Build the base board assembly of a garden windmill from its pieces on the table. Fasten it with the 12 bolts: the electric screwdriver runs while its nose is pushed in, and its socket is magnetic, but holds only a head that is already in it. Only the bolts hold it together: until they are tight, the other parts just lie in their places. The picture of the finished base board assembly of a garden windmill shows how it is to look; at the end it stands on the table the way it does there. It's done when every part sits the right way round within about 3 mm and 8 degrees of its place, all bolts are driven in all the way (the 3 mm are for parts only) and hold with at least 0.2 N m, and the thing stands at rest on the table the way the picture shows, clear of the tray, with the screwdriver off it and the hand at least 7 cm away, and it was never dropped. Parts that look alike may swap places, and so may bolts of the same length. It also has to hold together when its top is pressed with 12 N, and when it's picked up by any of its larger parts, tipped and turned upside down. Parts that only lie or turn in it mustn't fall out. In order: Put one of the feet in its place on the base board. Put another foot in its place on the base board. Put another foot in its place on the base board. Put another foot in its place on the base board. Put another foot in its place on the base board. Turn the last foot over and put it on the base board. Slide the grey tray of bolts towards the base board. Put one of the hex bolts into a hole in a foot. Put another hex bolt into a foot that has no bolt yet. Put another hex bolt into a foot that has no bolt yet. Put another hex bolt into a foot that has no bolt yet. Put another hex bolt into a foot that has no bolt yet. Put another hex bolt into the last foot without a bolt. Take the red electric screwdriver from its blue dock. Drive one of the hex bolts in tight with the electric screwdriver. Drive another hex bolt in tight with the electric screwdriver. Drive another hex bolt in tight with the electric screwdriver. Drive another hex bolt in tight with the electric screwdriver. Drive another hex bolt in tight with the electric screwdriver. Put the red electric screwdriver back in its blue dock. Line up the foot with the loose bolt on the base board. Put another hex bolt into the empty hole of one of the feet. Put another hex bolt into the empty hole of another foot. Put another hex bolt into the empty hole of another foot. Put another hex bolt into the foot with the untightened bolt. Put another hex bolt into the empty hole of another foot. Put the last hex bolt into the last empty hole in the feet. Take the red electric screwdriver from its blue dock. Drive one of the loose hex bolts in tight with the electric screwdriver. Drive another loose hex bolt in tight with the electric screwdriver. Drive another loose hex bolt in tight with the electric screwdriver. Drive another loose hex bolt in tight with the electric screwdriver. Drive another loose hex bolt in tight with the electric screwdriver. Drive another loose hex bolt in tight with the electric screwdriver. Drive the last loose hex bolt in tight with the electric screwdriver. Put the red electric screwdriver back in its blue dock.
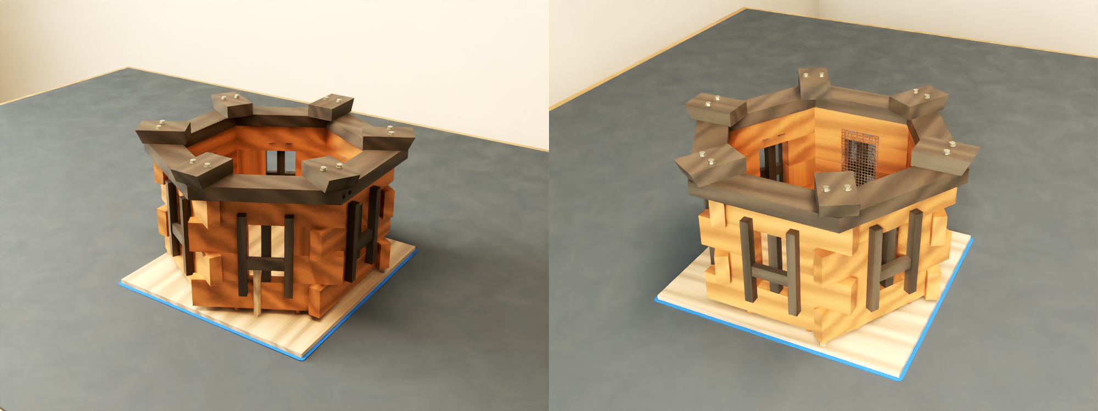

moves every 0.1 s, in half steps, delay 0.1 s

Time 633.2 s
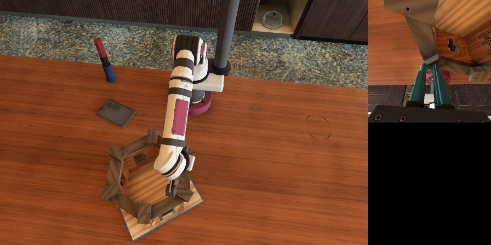C558 R501688338514586549405498531012

hold
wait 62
R500492500499500501500
R497476500
R490466509491502502500
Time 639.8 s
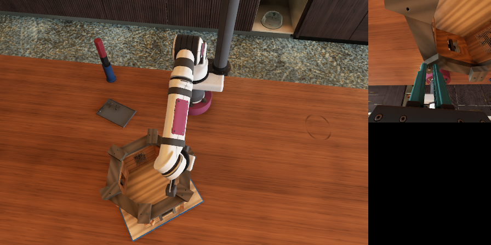C558 R501687338513586549405497531012

R471468531481502506500
R453478552473504508500
R439492567470504508500
R431502572471504507500
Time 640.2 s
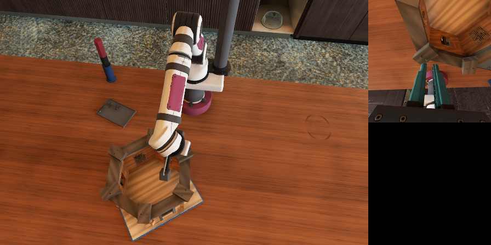C558 R495682344511592537406498533012

R426508574471502507500
R425510572471502507500
R423512573471502507500
R423512573473504508500
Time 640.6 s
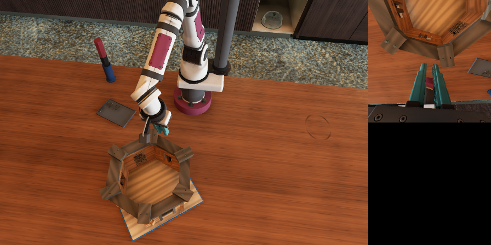C558 R480684359508598515406502535012

R426516574473504508500
R426520574473504508500
R429522574471504510500
R430524575472506511500
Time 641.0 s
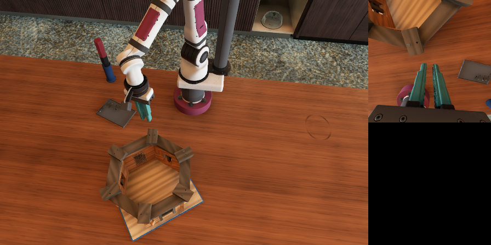C558 R463688375504599490408507537012

R430528575471506512500
R433532575471506512500
R435536577472508514500
R437540577472508514500
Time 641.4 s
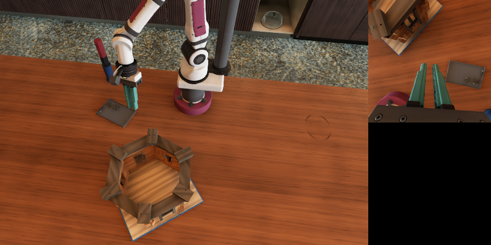C558 R451694388497595470409510539012

R440544574472508514500
R443550575472508514500
R445554573472510517500
R447558573472510517500
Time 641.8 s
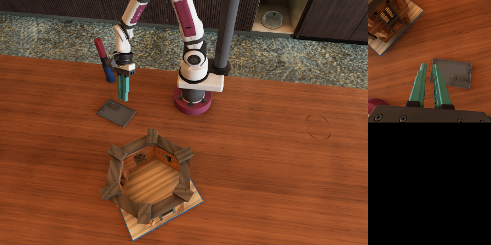C558 R439703403487586450410511542012

R449562569472508517500
R454566562474508515500
R462568550475508514500
R470564532478506511500
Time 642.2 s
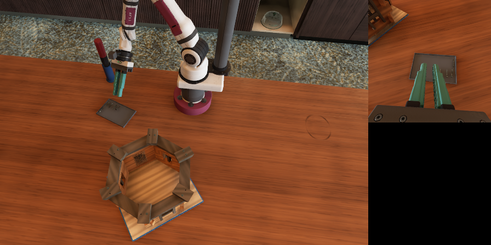C558 R428716417476571434411511545012

R478554514481506509500
R487538503487504506500
R493520501
R497506500
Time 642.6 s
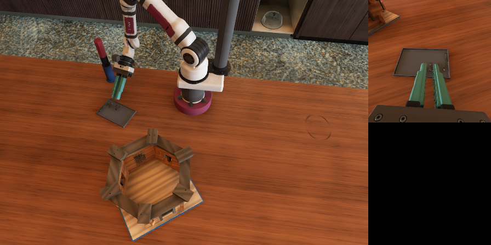C558 R424728421469558425412512546012

hold
hold
hold
hold
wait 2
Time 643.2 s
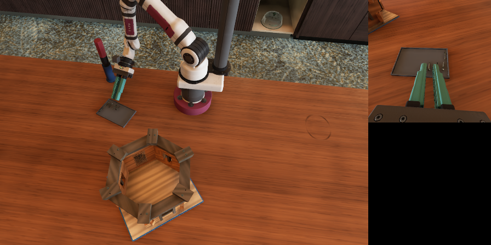C558 R423728421469558425412512546012

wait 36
R500502497
R498508491500502500500
R497512484500504500500
R495516483
R495518486500502500500
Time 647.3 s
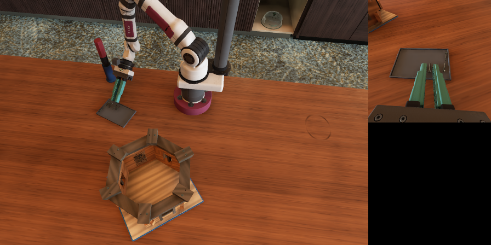C558 R423730418468558426413512547012

R496518490
R499516493
R500514497
R500512500
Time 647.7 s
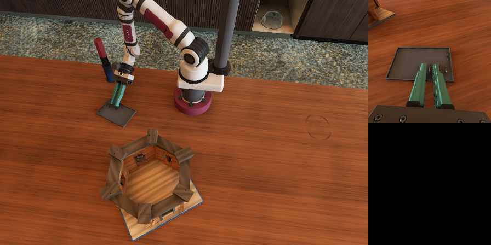C558 R422733416467558426413512548012

R501510501
hold
R501504501500500500488
hold
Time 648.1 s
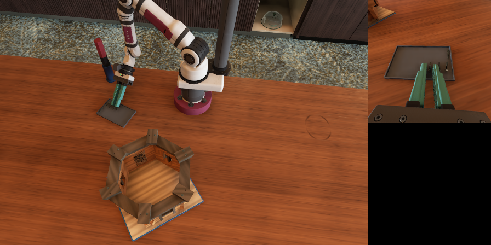C558 R422734417467558426413512548012

R500504500
hold
R501504499501500499500
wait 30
R501492499503500497500
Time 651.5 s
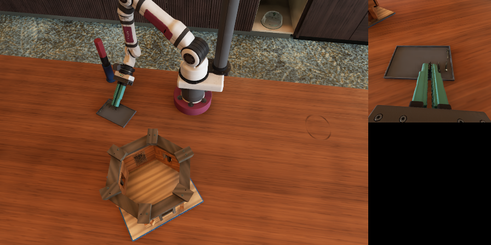C558 R422735417467558425413512548006

R503478497507500496500
R509460486515502492500
R520450474522502486500
R529444461528502480500
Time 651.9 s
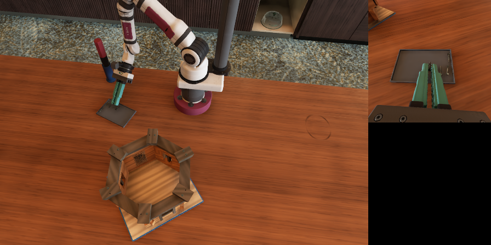C558 R424729415468565431414512550006

R537440451530504479500
R540438446530504479500
R542440442528502478500
R542444442530502476500
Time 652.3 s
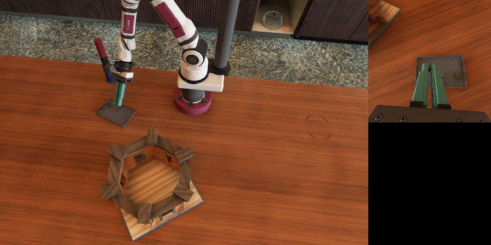C558 R432716406477583449418512556006

R543444443530502476500
R543444446528502478500
R543446446530502479500
R542450444531504478500
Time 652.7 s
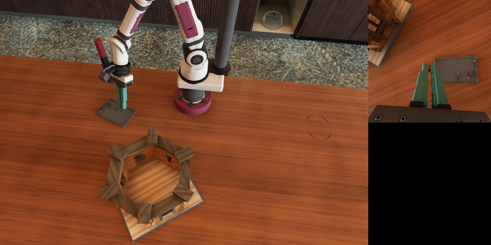C558 R441704394491595469421512560006

R542450444533504476500
R543450446533504476500
R544452445531504478500
R546454440530504476500
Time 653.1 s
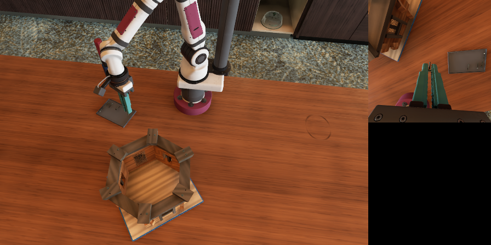C558 R450692383504600492424508565006

R548454436531504475500
R549458432533504476500
R551466431531504478500
R551478434530506476500
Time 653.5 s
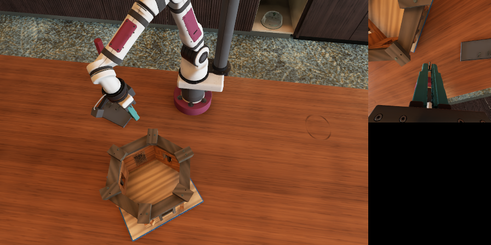C558 R460682369519597515427504568006

R548490436528506478500
R538502450524504482500
R526514469519502486500
R512518487512502489500
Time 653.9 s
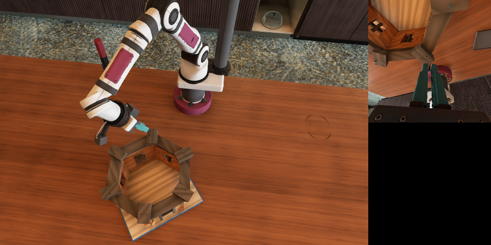C558 R469680358532589532429500571006

R504518496506502495500
R501514499
R500510500
hold
